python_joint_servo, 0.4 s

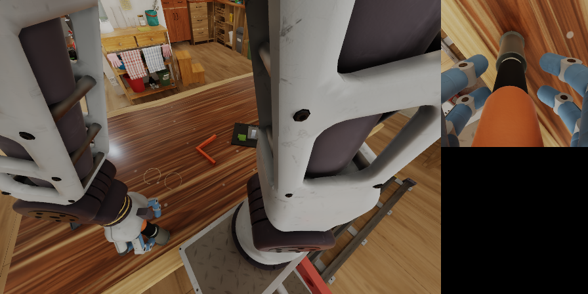R joints -56 9 143 -1 28 89, 473 259 901, 0 -1 -100, 84 -54 1, 48, tips 18 -32 147, 18 32 146, -18 32 147, -18 -33 146. Torso joints 373. Base. Head -34 50. Camera 289 147 1339, 53 -36 -77, -56 -83 0
arm.servo_j([-0.976, 0.153, 2.501, -0.012, 0.494, 1.560])
arm.gripper.move(0.048)
arm.move_thumb(0.018, -0.032, 0.147)
arm.move_index(0.018, 0.032, 0.146)
arm.move_middle(-0.018, 0.032, 0.147)
arm.move_ring(-0.018, -0.033, 0.146)
torso.move(0.373)
base.move(0.000, 0.000, 0.000)
head.move(-0.595, 0.873)

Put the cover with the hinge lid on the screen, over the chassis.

arm.servo_j([-0.978, 0.082, 2.476, -0.012, 0.590, 1.564])
arm.gripper.move(0.049)
arm.move_thumb(0.018, -0.033, 0.146)
arm.move_index(0.018, 0.033, 0.146)
arm.move_middle(-0.018, 0.033, 0.147)
